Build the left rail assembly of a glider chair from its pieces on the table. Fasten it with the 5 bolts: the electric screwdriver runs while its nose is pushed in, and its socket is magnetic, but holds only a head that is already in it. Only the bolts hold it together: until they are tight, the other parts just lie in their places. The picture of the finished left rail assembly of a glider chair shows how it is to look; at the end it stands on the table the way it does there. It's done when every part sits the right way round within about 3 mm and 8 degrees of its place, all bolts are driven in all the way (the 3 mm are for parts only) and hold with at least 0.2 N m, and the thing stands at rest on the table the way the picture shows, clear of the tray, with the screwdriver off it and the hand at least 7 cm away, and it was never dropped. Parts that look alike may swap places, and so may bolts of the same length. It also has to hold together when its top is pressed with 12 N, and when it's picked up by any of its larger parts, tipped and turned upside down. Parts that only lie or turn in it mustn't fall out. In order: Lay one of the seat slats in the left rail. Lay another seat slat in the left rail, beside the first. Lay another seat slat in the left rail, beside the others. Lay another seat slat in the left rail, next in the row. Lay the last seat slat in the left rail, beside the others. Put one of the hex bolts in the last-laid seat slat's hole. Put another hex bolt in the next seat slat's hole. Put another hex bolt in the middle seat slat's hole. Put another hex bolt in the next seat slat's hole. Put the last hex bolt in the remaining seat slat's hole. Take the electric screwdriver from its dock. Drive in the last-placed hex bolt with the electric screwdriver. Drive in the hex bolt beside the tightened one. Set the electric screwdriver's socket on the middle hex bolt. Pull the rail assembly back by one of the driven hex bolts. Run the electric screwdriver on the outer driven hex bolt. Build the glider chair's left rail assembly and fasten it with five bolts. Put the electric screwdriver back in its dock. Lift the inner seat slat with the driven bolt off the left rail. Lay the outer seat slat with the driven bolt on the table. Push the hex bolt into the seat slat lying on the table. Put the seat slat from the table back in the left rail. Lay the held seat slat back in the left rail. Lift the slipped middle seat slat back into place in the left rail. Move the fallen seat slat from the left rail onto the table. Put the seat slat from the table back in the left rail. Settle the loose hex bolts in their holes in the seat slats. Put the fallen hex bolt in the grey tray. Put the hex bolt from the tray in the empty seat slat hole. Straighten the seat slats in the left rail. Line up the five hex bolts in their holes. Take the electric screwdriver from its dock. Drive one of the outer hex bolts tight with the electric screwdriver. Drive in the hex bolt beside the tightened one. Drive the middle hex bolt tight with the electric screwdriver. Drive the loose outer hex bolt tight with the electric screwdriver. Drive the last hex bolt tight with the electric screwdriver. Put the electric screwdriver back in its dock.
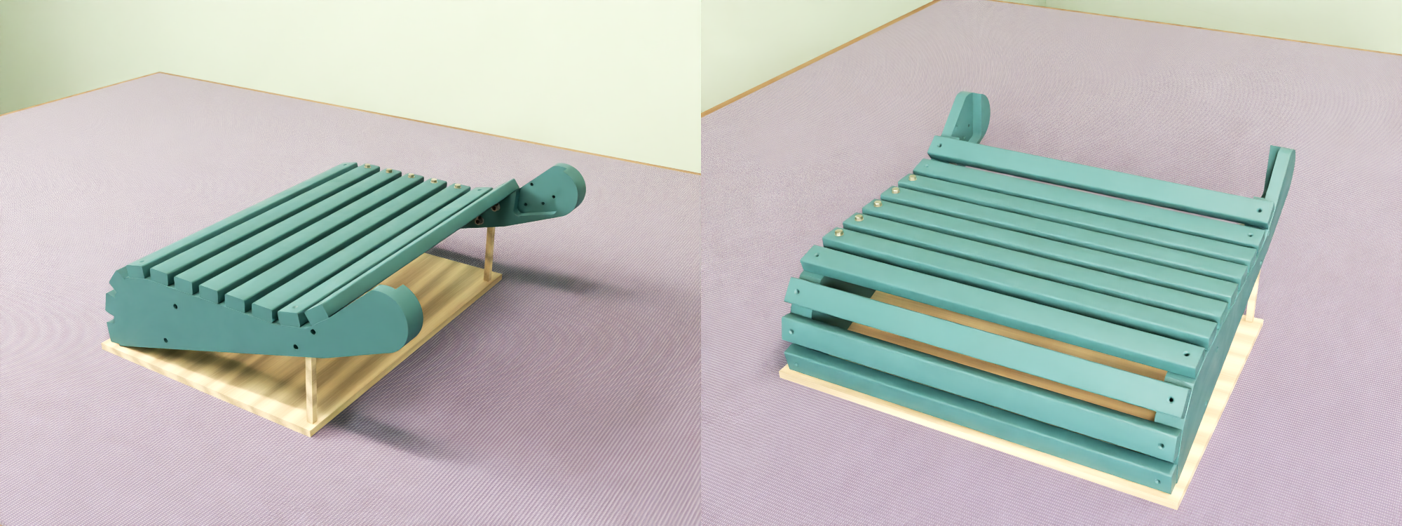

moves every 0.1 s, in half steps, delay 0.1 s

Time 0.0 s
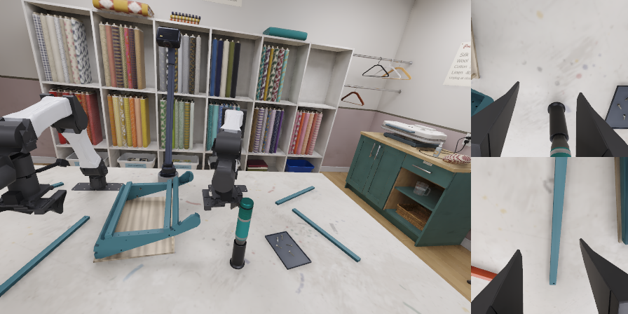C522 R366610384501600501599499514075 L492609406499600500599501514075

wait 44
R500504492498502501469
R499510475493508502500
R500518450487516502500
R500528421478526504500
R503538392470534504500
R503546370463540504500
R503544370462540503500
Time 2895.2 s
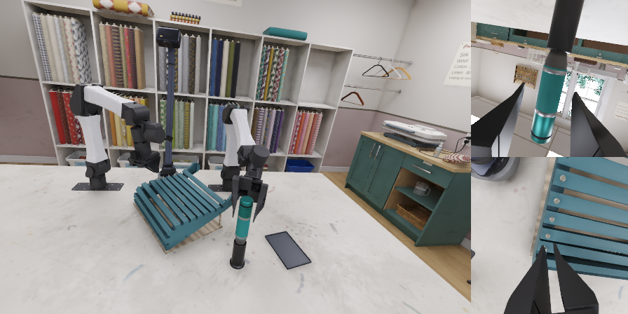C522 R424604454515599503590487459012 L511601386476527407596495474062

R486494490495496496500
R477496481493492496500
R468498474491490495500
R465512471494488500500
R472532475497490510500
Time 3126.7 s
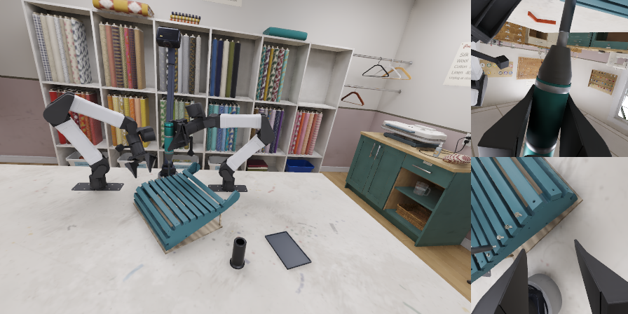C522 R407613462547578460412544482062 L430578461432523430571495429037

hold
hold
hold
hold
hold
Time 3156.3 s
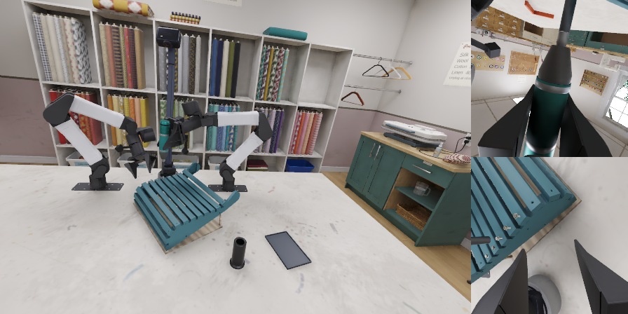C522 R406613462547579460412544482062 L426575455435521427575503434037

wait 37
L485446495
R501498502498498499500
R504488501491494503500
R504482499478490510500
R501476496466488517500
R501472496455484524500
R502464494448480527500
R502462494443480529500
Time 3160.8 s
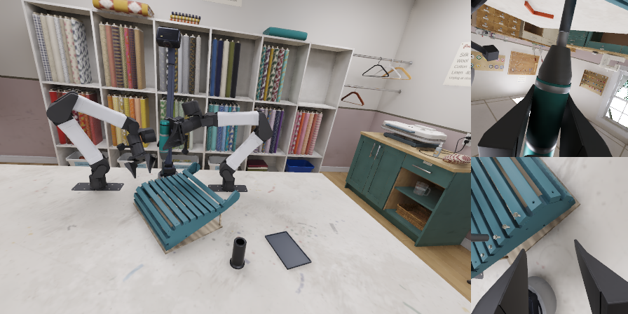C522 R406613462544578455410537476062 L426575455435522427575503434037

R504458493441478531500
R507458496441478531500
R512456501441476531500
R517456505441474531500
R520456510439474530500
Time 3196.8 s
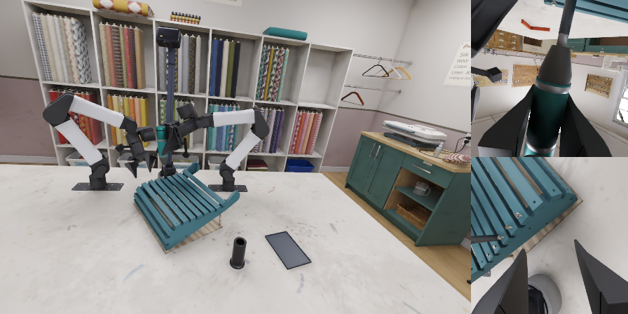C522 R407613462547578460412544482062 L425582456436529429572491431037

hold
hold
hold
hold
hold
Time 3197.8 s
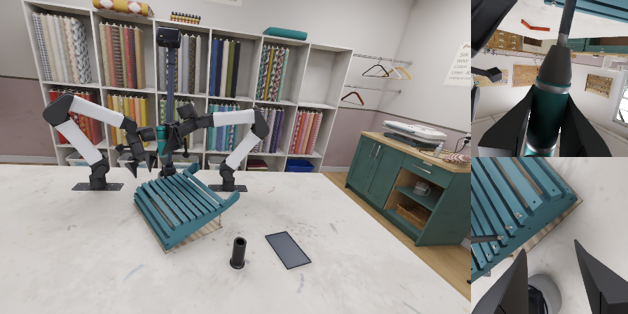C522 R407613462547578460412544482062 L425582456436529429572491431037

hold
hold
hold
hold
hold
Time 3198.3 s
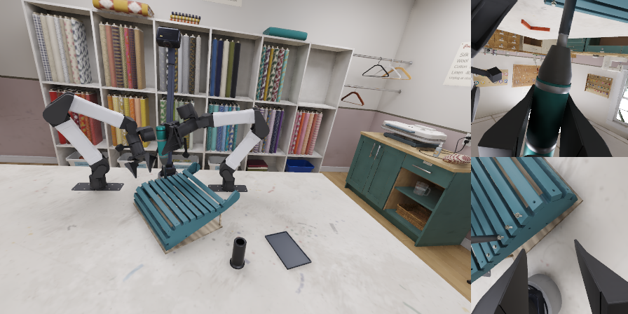C522 R407613462547578460412544482062 L425582456436529429572491431037

hold
hold
hold
hold
hold
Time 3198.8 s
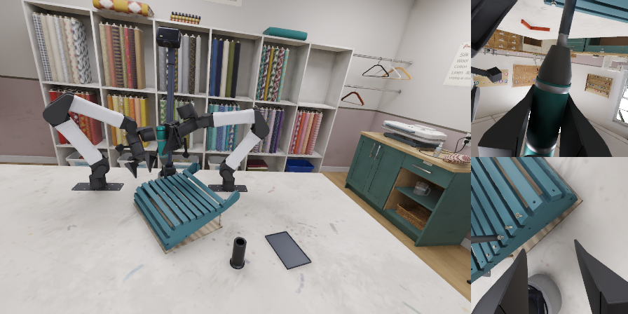C522 R407613462547578460412544482062 L425582456436529429572491431037

hold
hold
hold
hold
hold
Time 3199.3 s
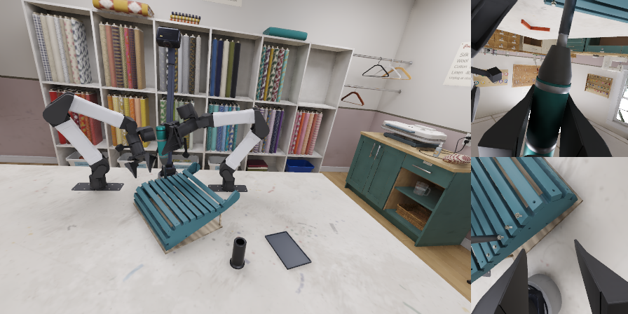C522 R407613462547578460412544482062 L425582456436529429572491431037

hold
hold
hold
hold
hold
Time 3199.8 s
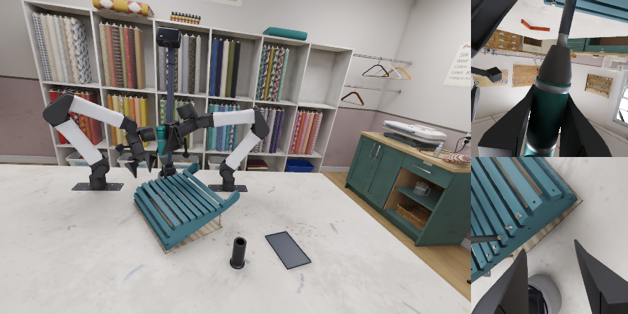C522 R407613462547578460412544482062 L425582456436529429572491431037

hold
hold
hold
hold
hold
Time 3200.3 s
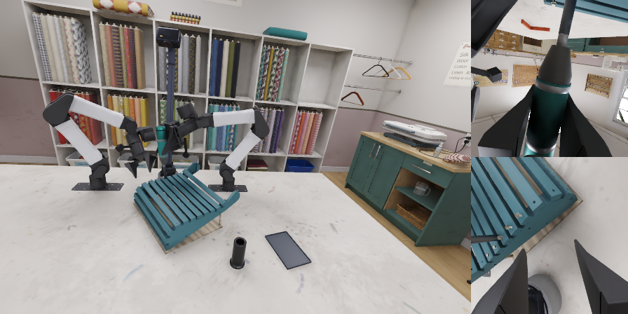C522 R407613462547578460412544482062 L425582456436529429572491431037

hold
hold
hold
hold
hold
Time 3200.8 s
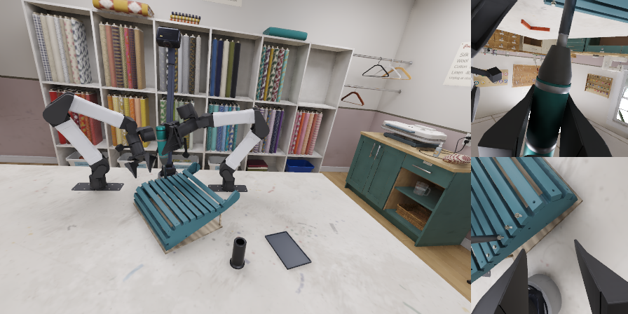C522 R407613462547578460412544482062 L425582456436529429572491431037

hold
hold
hold
hold
hold
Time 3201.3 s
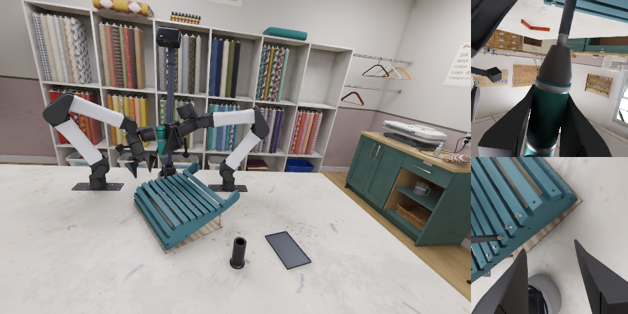C522 R407613462547578460412544482062 L425582456436529429572491431037

hold
hold
hold
hold
hold
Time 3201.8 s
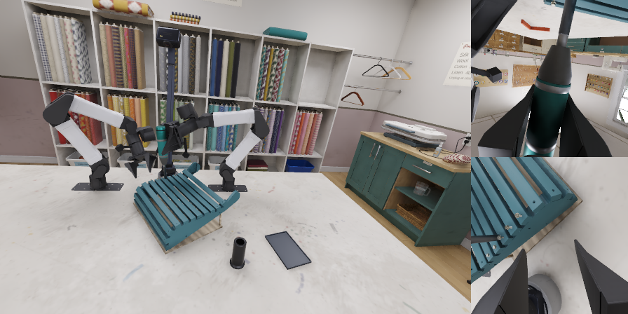C522 R407613462547578460412544482062 L425582456436529429572491431037

hold
L521564506505504470500
L521564508
L517548505505504476500
L510526503502502486500
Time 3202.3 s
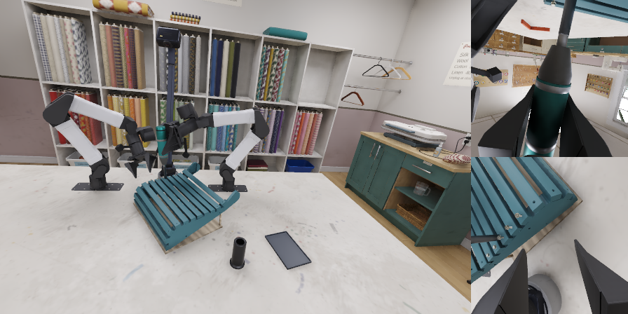C522 R407613462547578460412544482062 L425582456436529429572491431037

L504504499502500494500
L497482497501498504500
L493462496499498512500
L490442493498496520500
L490432493497496524500
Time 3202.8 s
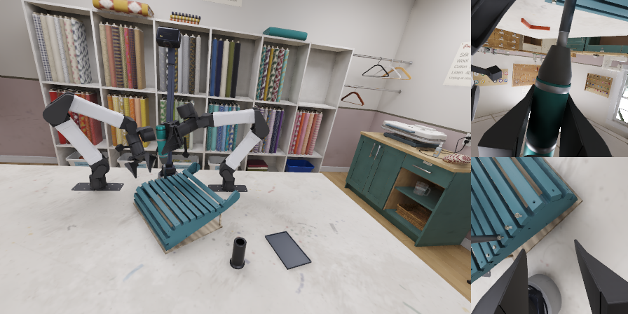C522 R407613462547578460412544482062 L425581456436529428573491432037

L492422493496494528500
L490416493
L490412493
L488408490
L488406490
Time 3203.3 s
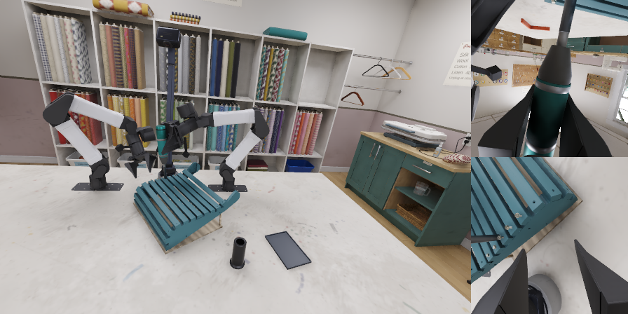C522 R407613462547578460412544482062 L425581456436529428573491432037

L488408490
L488412492
L490418493
L490420493
hold
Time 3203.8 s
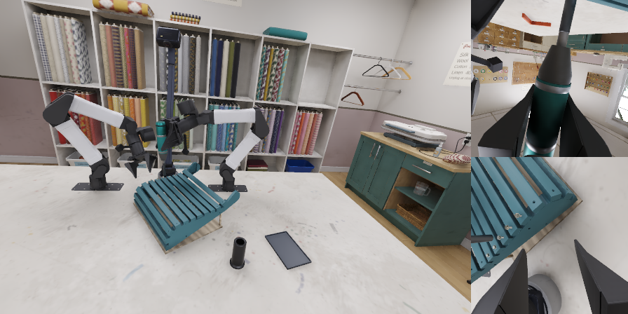C522 R407613462547578460412544482062 L425577456436527428573492432037

hold
hold
hold
hold
hold
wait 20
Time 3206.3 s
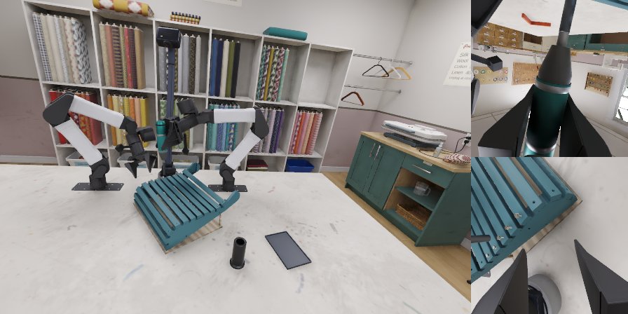C522 R406613462547579460412544482062 L425576456436528428573492432037

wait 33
R502498501498498499500
R504488501488494505500
R504482499478490510500
R501476498466486517500
R501470496455484524500
R501464496448480527500
R502462494443480529500
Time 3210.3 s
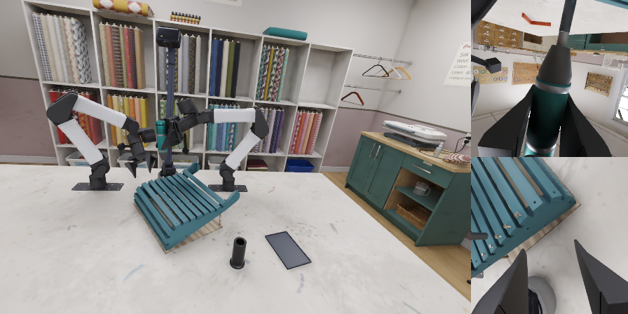C522 R406613462544578456410537475062 L425576456436528428573492432037

R504460493441478531500
R507458496438478532500
R513456500439476530500
R515456505439476530500
R519456508440474528500
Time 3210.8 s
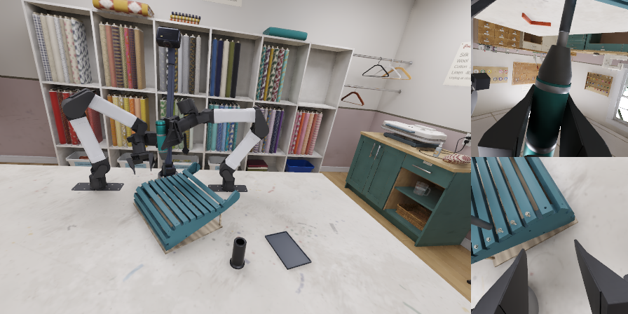C522 R406609462537570439410512459062 L425576456436528428573492432037

R521456513440474528500
R525458516440472528500
R529458521442472529500
R532460524442472529500
R532466526449474525500
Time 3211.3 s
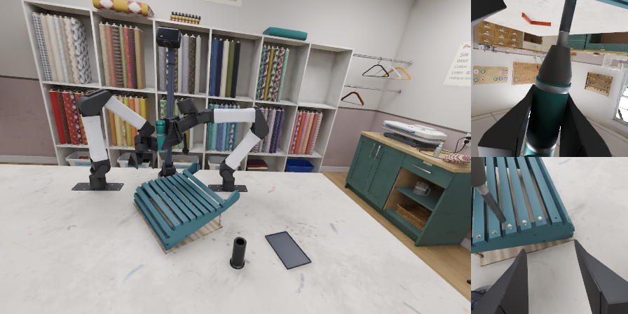C522 R409605464535556425415485449062 L425576456436528428573492432037

R529470523456476521500
R523476519466482515500
hold
hold
hold
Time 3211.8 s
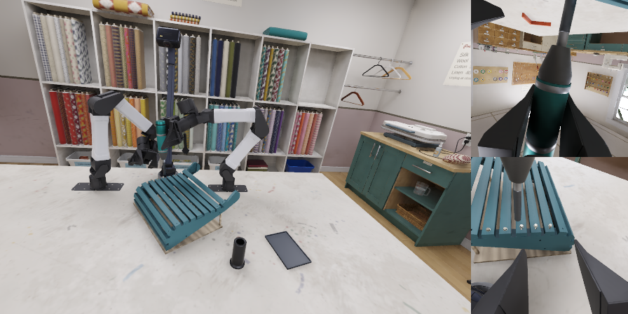C522 R412603466537544418423465446062 L425576456436528428573492432037

hold
hold
hold
hold
hold
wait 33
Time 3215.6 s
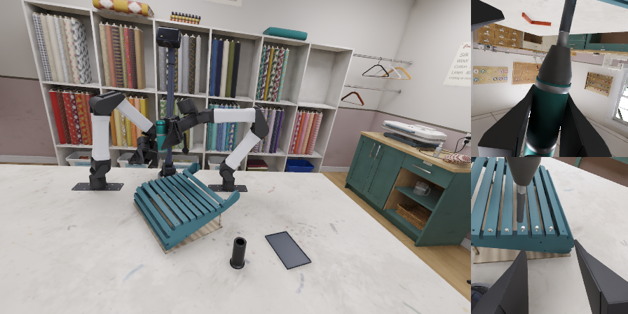C522 R413602467538543418424463446062 L425576456436528428573492432037

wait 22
L492434491496494526500
L492434491499494533500
L494436492501496540500
L497434491501494546500
L500434492502496551500
L500436492503494553500
L498434491
L494434492503496547500
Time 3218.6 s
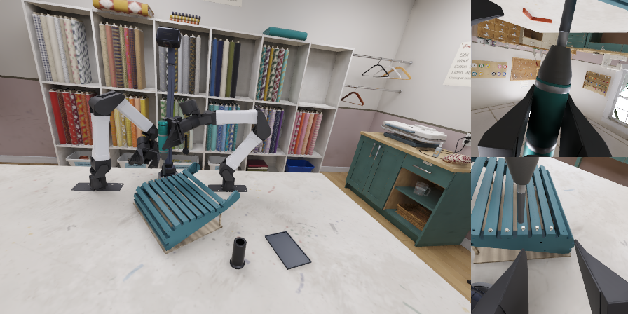C522 R413602467538543418424463446062 L426576455435524428574497433037

hold
hold
hold
hold
hold
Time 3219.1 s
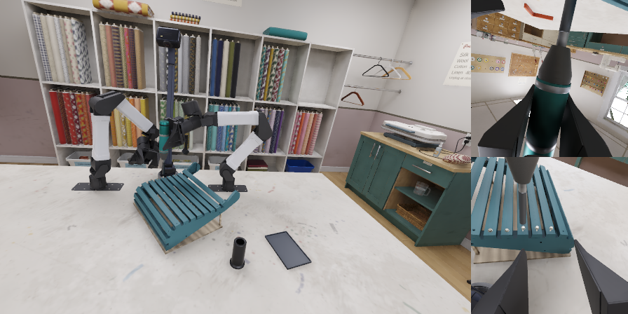C522 R413602467538543418424463446062 L426575455435522428574502433037

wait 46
L491436495497496532500
L488436497496494528500
L486438498495494526500
L486440498495494524500
L485442495495492524500
L483444495
L483444495495494524500
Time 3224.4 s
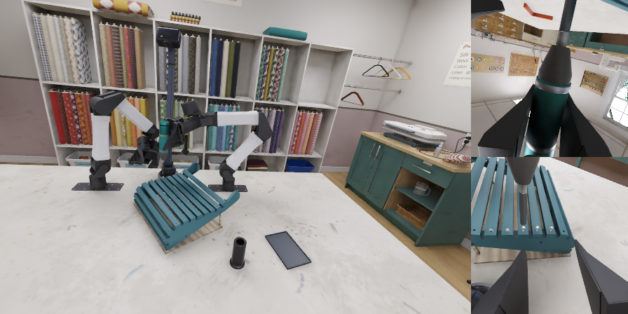C522 R413602467538543418424463446062 L426576455435523428574501433037

L485442495
L485442495497494524500
L485448495496494522500
L483454493496494520500
L483462493497496516500
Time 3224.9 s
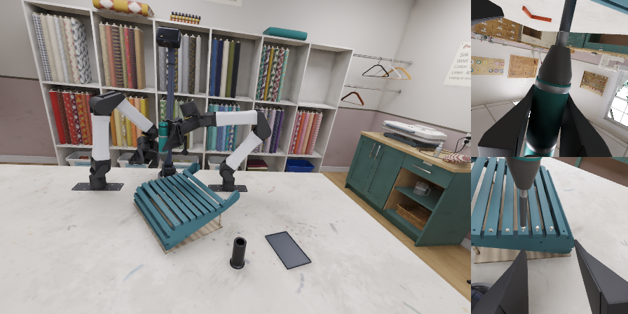C522 R413602467538543418424463446062 L426577455436524427575499434037

L483466493497496516500
hold
L487458494499498518500
hold
L487458496
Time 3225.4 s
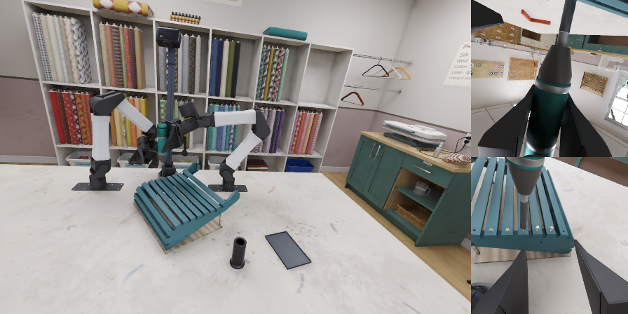C522 R413602467538543418424463446062 L425579455436525427575498434037

hold
hold
hold
hold
hold
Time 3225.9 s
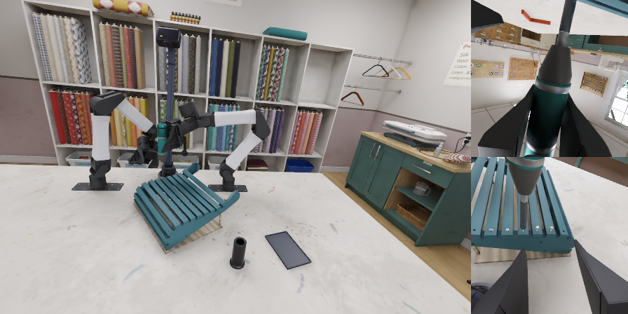C522 R413602467538543418424463446062 L425579455436525427575498434037

hold
hold
hold
hold
hold
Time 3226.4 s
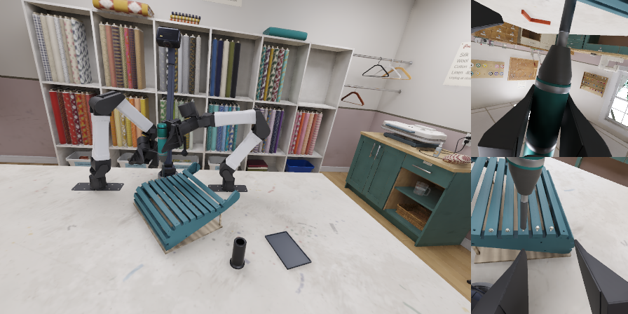C522 R413602467538543418424463446062 L425579455436525427575498434037

hold
hold
hold
hold
hold
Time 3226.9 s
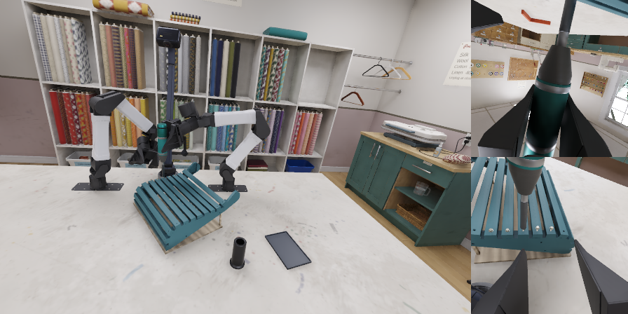C522 R413602467538543418424463446062 L425579455436525427575498434037

hold
hold
hold
hold
hold
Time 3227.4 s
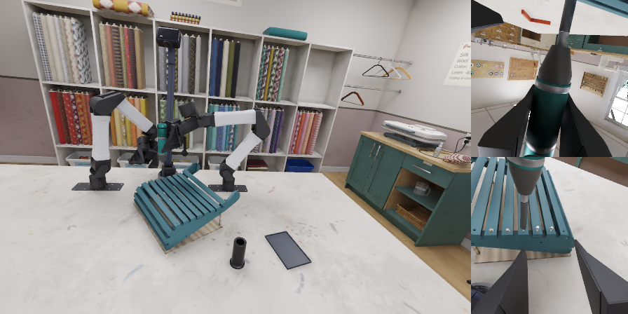C522 R413602467538543418424463446062 L425579455436525427575498434037

hold
hold
hold
hold
hold
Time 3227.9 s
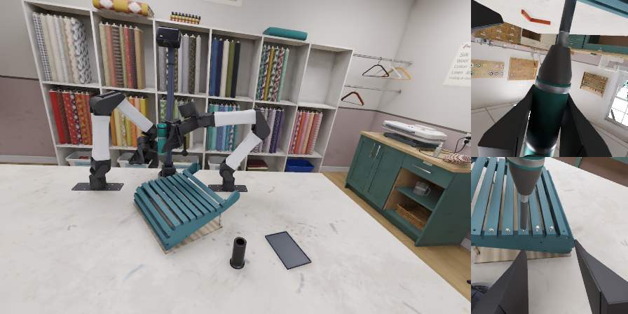C522 R413602467538543418424463446062 L425579455436525427575498434037

hold
hold
hold
hold
hold
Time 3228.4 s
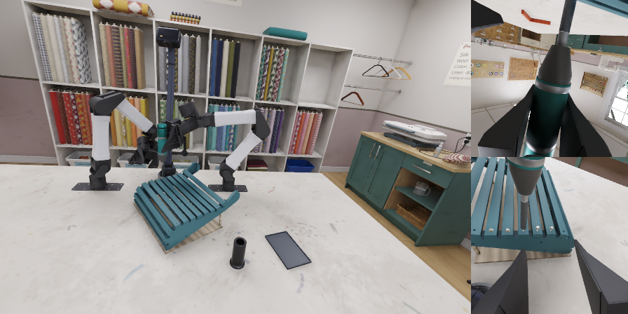C522 R413602467538543418424463446062 L425579455436525427575498434037

hold
hold
hold
hold
hold
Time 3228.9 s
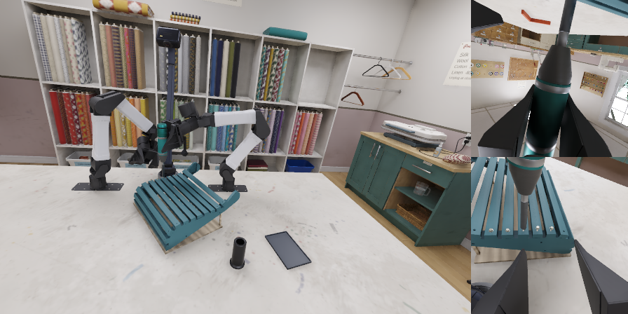C522 R413602467538543418424463446062 L425579455436525427575498434037

hold
hold
hold
L488452497498498520500
L493440496496496526500
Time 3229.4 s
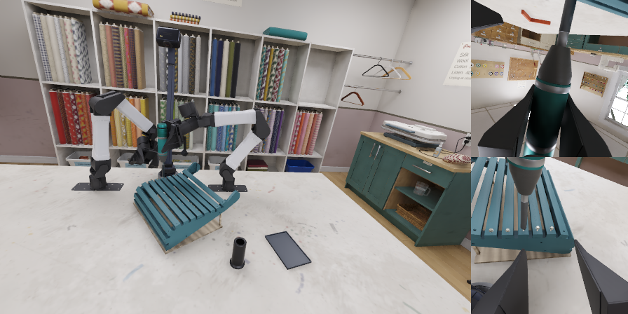C522 R413602467538543418424463446062 L425579455436525427575498434037

L495430494497496530500
L498420493496496534500
L500414494496496536500
L500412494496494536500
L500414494
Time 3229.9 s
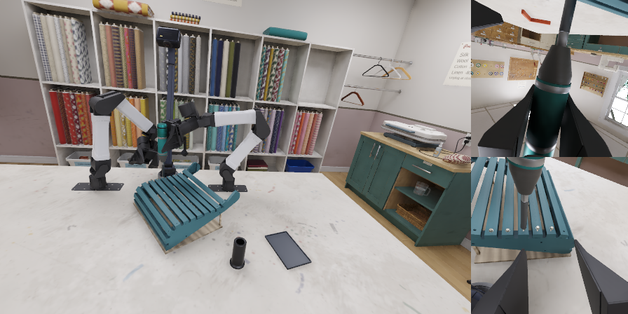C522 R413602467538543418424463446062 L425578455436525427575498434037

hold
L494426492
L490434491496494528500
L488444492497494524500
L486450492496494522500
L485458494497494518500
L483466493497496516500
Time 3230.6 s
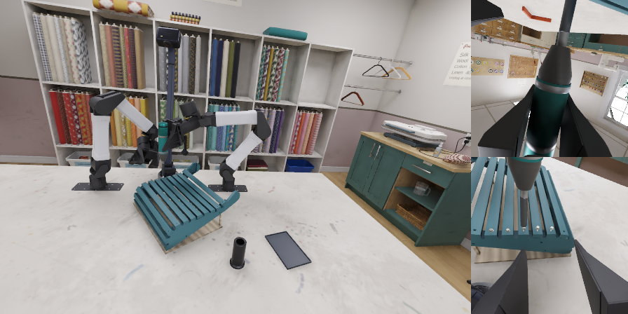C522 R413602467538543418424463446062 L426577455436524427575499434037

L485468494498496514500
hold
hold
hold
hold
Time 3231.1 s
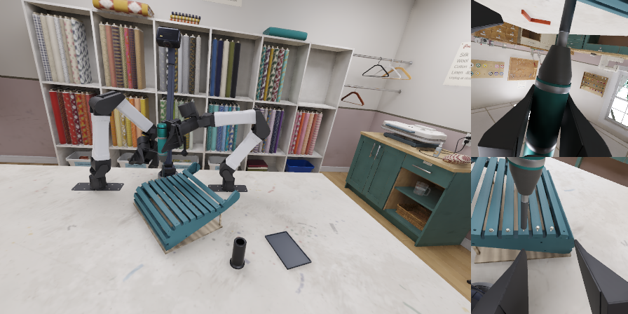C522 R413602467538543418424463446062 L425579455436525427575498434037

hold
hold
hold
hold
hold
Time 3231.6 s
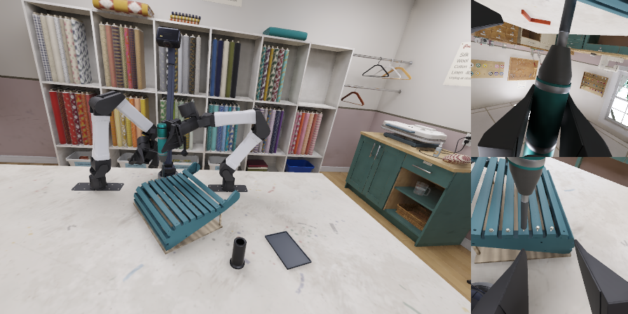C522 R413602467538543418424463446062 L425579455436525427575498434037

hold
hold
hold
hold
hold
